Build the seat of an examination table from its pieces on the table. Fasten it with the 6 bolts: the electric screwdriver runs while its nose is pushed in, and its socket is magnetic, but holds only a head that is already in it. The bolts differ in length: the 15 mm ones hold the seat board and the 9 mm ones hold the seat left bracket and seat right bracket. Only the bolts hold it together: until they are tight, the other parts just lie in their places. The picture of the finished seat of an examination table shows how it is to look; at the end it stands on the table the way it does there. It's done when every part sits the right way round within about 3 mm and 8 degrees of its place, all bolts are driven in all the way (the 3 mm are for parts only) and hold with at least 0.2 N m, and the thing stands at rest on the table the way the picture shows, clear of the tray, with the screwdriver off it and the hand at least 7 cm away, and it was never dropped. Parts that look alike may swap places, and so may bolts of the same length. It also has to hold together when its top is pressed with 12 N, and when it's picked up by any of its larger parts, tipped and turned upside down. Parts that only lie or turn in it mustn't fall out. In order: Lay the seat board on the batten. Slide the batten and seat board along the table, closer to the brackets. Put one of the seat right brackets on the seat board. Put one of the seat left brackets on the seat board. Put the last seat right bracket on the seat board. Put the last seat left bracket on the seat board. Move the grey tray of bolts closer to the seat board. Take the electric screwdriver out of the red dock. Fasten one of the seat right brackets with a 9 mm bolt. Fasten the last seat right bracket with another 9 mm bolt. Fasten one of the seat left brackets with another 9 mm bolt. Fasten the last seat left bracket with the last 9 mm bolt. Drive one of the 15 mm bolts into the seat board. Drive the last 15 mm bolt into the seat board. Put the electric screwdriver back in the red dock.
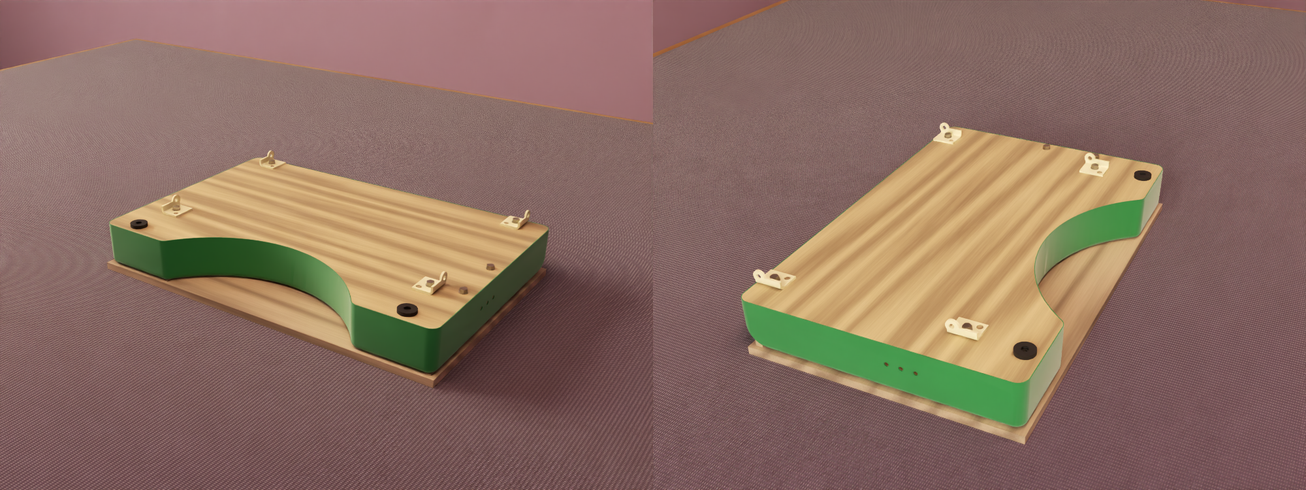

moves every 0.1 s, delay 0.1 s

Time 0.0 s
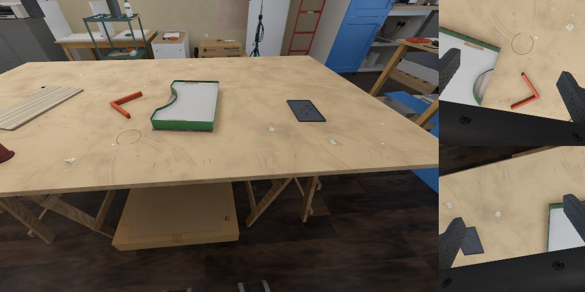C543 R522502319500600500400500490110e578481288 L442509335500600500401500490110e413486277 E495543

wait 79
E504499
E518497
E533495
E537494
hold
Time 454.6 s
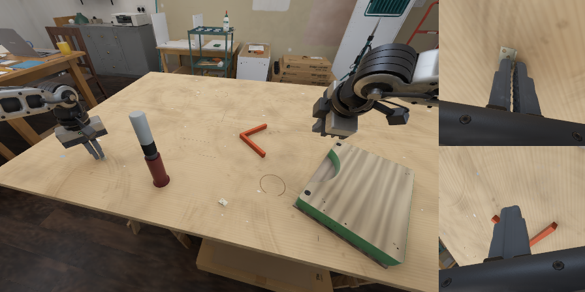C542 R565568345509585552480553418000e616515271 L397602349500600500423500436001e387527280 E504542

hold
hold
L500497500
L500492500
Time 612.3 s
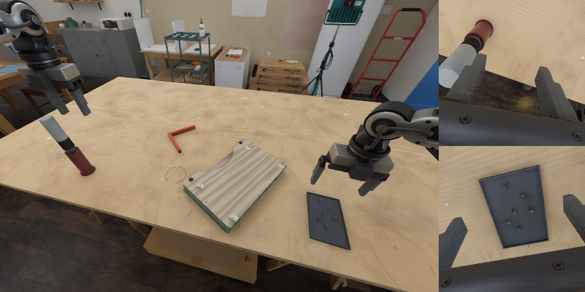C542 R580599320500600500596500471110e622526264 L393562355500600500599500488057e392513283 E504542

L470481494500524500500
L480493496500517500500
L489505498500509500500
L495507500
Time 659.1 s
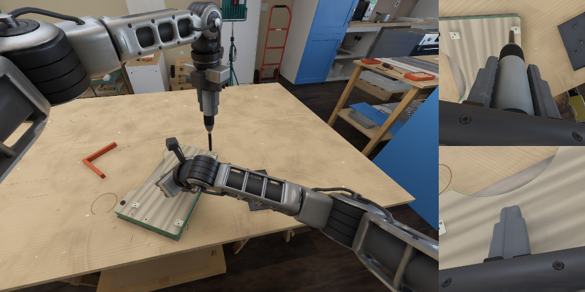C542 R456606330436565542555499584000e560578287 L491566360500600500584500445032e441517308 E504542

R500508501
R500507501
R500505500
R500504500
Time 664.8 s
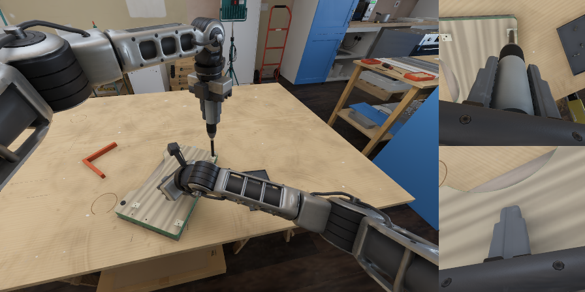C542 R456609331436564542554499584000e560580286 L492571359501600500584499445032e441519308 E504542

hold
L500499500
hold
Le500504501
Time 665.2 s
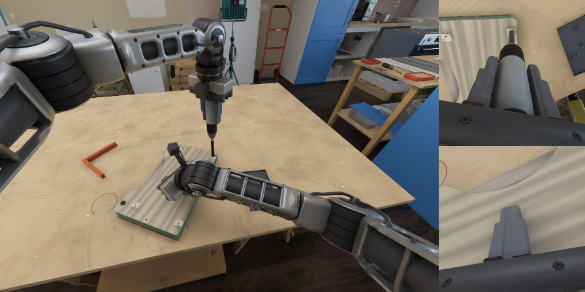C542 R456609331436564542554499584000e560580286 L493572359501600500584500445032e441520308 E504542

hold
hold
hold
hold
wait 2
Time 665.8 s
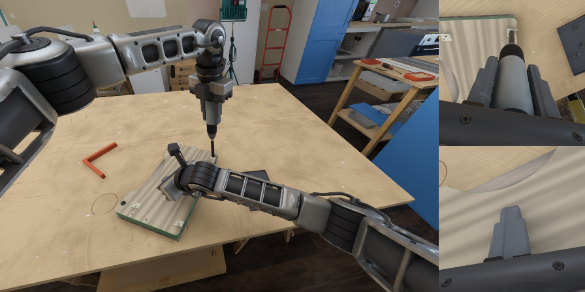C542 R456610331436564542554499584000e560580286 L493572359501600500584500445032e441521308 E504542

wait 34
L500500500
R501504500 L500502500
R501505500 L500504500
R501506500 L499506500
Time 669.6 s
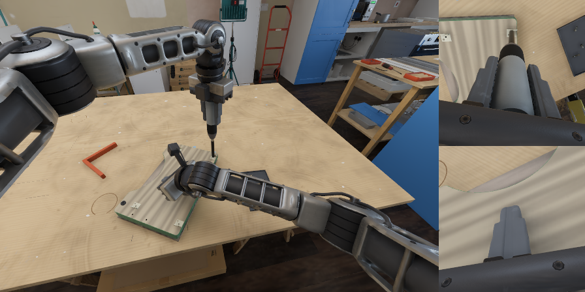C542 R456610331436564542554499584000e560580286 L493572359501600500584500445032e441521309 E504542

hold
hold
L500504500
R501506501 L500505500
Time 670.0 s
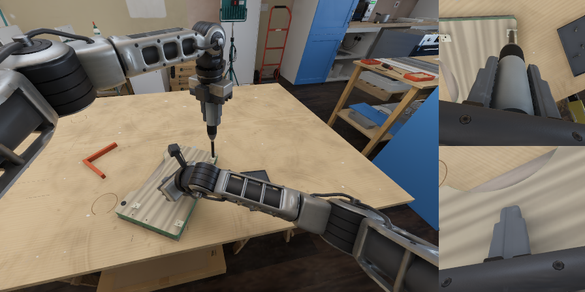C542 R456610331435564542554499584000e560580286 L493573359501600500584500445032e441522309 E504542

hold
R501507500 L499505500
hold
L499505500
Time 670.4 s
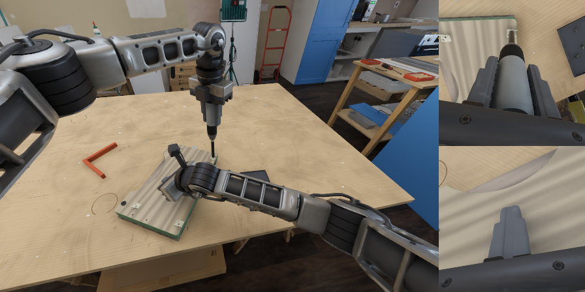C542 R456610331435563542554499584000e560580286 L493573359501600501584500445032e441522309 E504542

L500506501
hold
R501507501
L499505500
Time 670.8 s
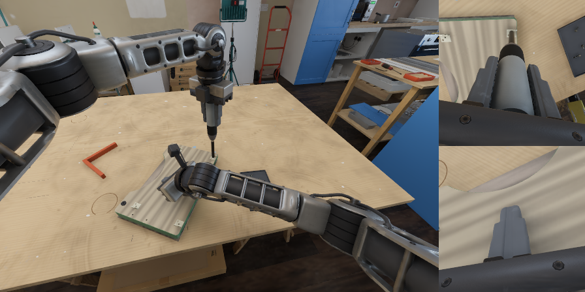C542 R456610331435563542554499584000e560580286 L493573360500600500584500445032e441522309 E504542

hold
R502508500
hold
L500506500
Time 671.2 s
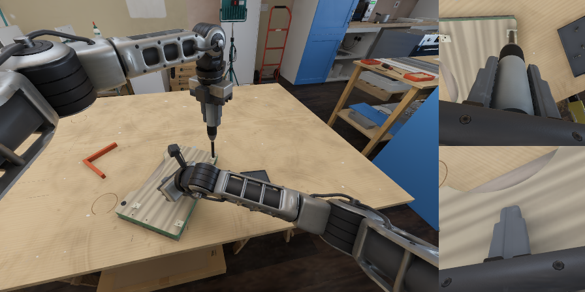C542 R456610331435563543554499584000e559580286 L493573359501600500584500446032e441522309 E504542

R502507501
hold
hold
R502508501
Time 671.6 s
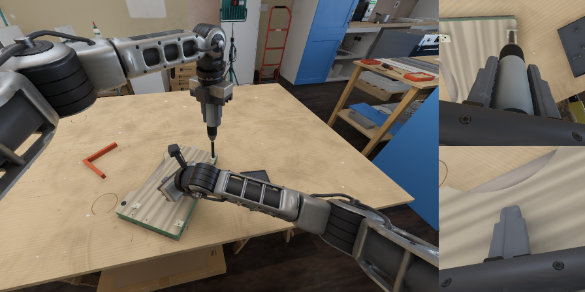C541 R456610331435563542554499584000e560580286 L493574359501600501584500446032e441522309 E504542

L499506501
hold
hold
hold
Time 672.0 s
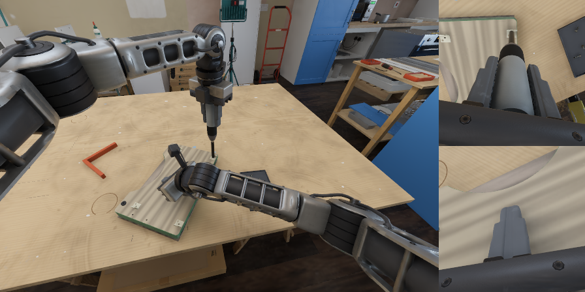C541 R456610331435563542554499584000e560580286 L493574360501600500584500446032e441522309 E504542

hold
hold
L500506500
hold
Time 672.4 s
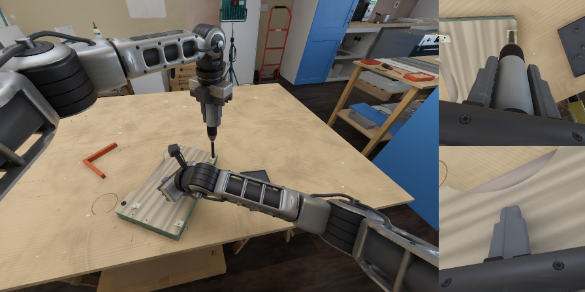C541 R456610331435563542554499584000e560580286 L493574360501600500584500446032e441522309 E504542

hold
hold
hold
hold
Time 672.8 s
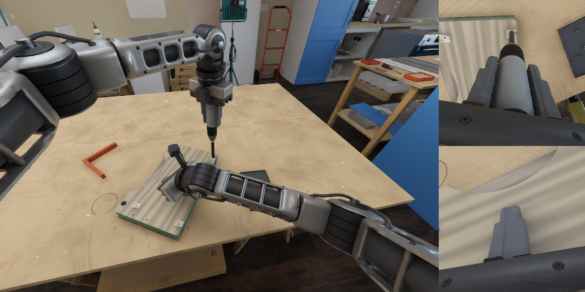C541 R456610331435563542554499584000e560580286 L493574359501600501584500446032e441522309 E504542

L499506500
hold
hold
hold
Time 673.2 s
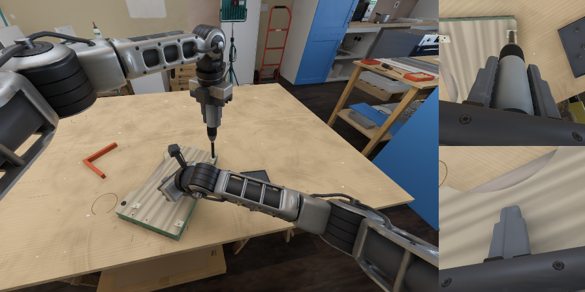C541 R456610331435563542554499584000e560580286 L493574359501600501584500446032e441522309 E504542

hold
L500506501
hold
hold
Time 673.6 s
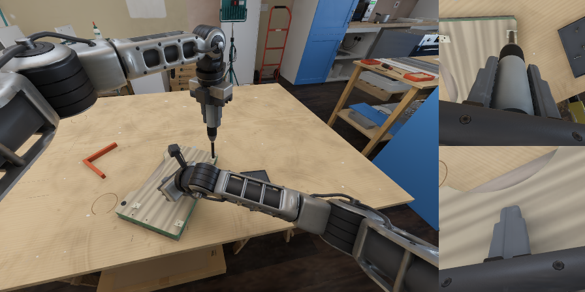C541 R456610331435563543554499584000e560580286 L493574360501600500584500446032e441522309 E504542

hold
hold
hold
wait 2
Re484531472 Le499513501
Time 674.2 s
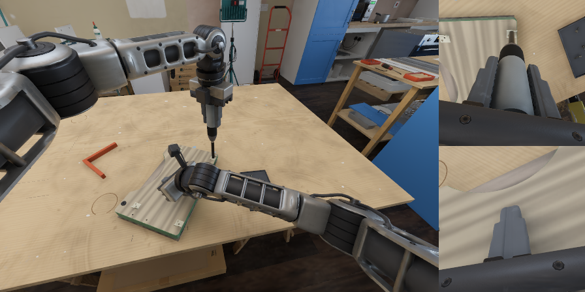C541 R456610331435563542554499584000e560580286 L493574360500600500584500446032e441522309 E504542

hold
hold
R502507501
hold
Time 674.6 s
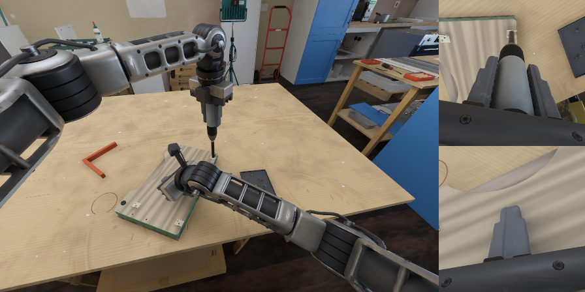C541 R456610331435563542554499584000e556587279 L493574360501600500584500446032e441524309 E504542

hold
hold
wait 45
L499503500
L499497500
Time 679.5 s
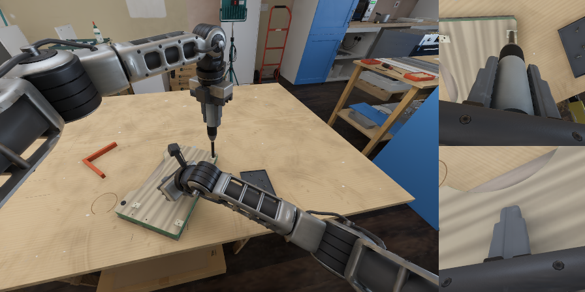C541 R456610331435563543554499584000e556587278 L493574359500600500584500446032e441524309 E504542

L499490500
L499481501
R502505499 L499471501
R504497498 L500471500
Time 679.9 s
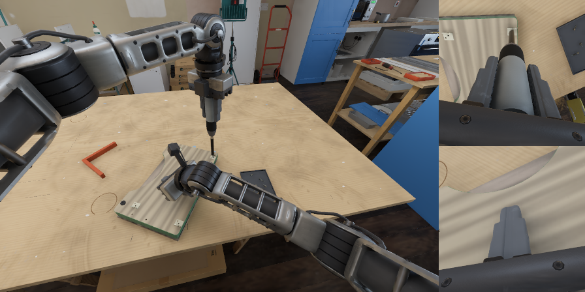C542 R456609331435563542554499584000e556587278 L492568359501600500584500445032e441522309 E504542

R509490498497501498500 L500476500
R517485498495502497500 L501481500
R529488499492504495500 L501487499
R542495501488506492500
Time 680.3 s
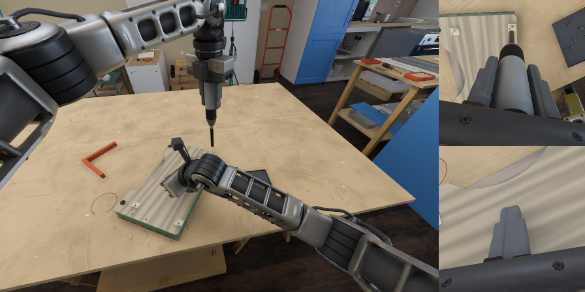C542 R464605330440570540557502582000e560585280 L493558359500600500584500445032e444516308 E504542

R550501500485507490514
R553503500484508488507
R555503500484509488500
R556502501484510487500
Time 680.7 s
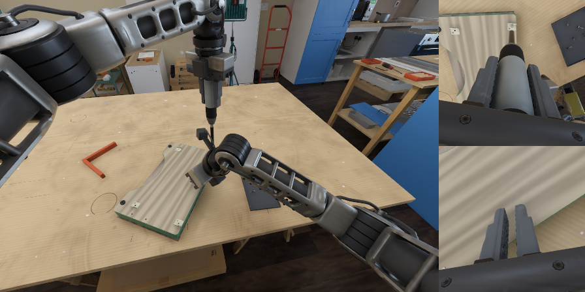C542 R486605331457586528568510573004e570581283 L493558359501600500584500445032e444516308 E504542

R556502502485510487504
R555501502486510486500
R555502501486510486500
R556501501486511485500
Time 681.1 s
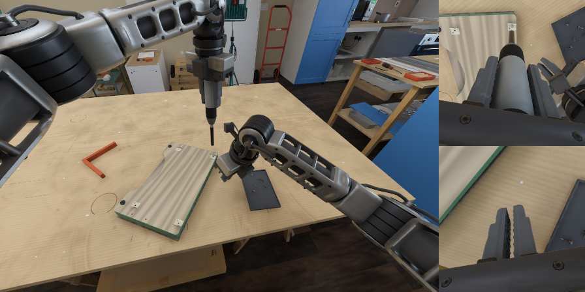C542 R507606332476596516578509562006e576577285 L493558359500600500584500445032e444516308 E504542

R554502501488511485503e517482506
R546506500490509487500e519479506
R534511500492507490500e517480505
R519515500
